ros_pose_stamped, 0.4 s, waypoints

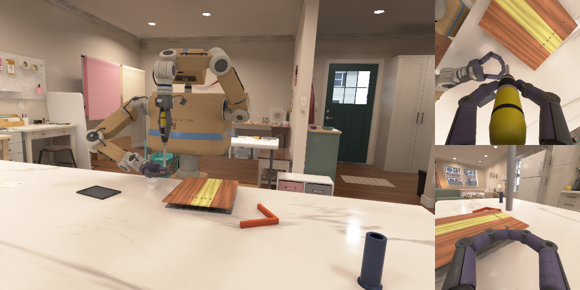R 393 38 89, 55 83 -4, 83 -55 0, 0, tips 0 -6 129, 0 6 130. L 399 43 257, 0 0 -100, 71 71 0, 25, tips 0 21 146, 0 -21 146. Base. Camera 1324 480 378, -96 -23 -16, -24 97 4
right_pose: {position: {x: 0.3931, y: 0.0376, z: 0.0889}, orientation: {x: -0.635, y: -0.340, z: -0.610, w: 0.330}}
right_gripper: {position: 0.0000}
right_thumb: {thumb_x: 0.0000, thumb_y: -0.0060, thumb_z: 0.1292}
right_index: {index_x: 0.0000, index_y: 0.0062, index_z: 0.1298}
left_pose: {position: {x: 0.3988, y: 0.0428, z: 0.2573}, orientation: {x: 0.383, y: 0.924, z: 0.000, w: 0.000}}
left_gripper: {position: 0.0251}
left_thumb: {thumb_x: 0.0000, thumb_y: 0.0211, thumb_z: 0.1455}
left_index: {index_x: 0.0000, index_y: -0.0207, index_z: 0.1459}
base: {forward: 0.0000, left: 0.0000, turn_left: 0.000}

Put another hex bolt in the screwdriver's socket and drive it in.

right_pose: {position: {x: 0.3888, y: 0.0468, z: 0.0989}, orientation: {x: -0.652, y: -0.283, z: -0.644, w: 0.282}}
right_gripper: {position: 0.0003}
right_thumb: {thumb_x: 0.0000, thumb_y: -0.0041, thumb_z: 0.1280}
right_index: {index_x: 0.0000, index_y: 0.0024, index_z: 0.1276}
left_pose: {position: {x: 0.3992, y: 0.0427, z: 0.2577}, orientation: {x: 0.383, y: 0.924, z: 0.001, w: 0.000}}
left_gripper: {position: 0.0109}
left_thumb: {thumb_x: 0.0000, thumb_y: -0.0024, thumb_z: 0.1352}
left_index: {index_x: 0.0000, index_y: 0.0121, index_z: 0.1299}
base: {forward: 0.0001, left: -0.0003, turn_left: -0.001}
